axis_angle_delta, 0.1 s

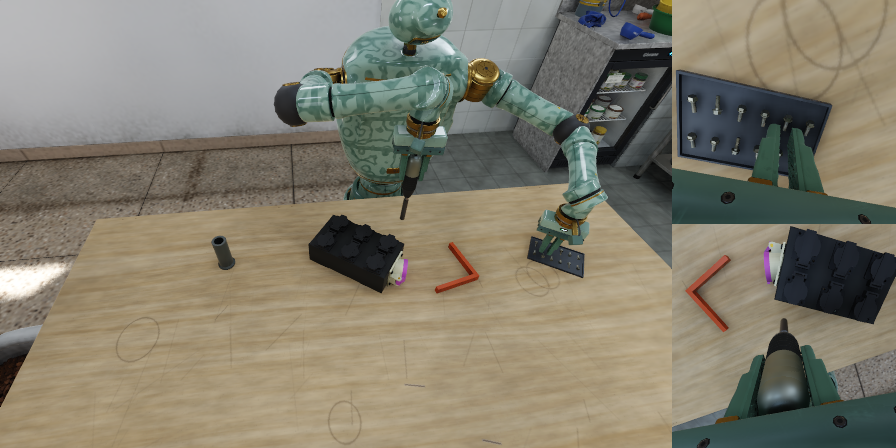R 479 -66 283, 0 -1 -100, -17 -99 1, 34. L 549 365 27, 0 0 -100, -57 -82 0, 10. Base. Camera 1116 -328 797, -69 8 -72, 12 99 1

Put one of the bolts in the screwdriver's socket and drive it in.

right position: 0.1 4.5 0.1; rotation: 0.87 -0.50 -0.01 0.3; gripper: 2.4
left position: 0.0 0.0 0.0; rotation: -0.43 -0.45 0.78 0.1
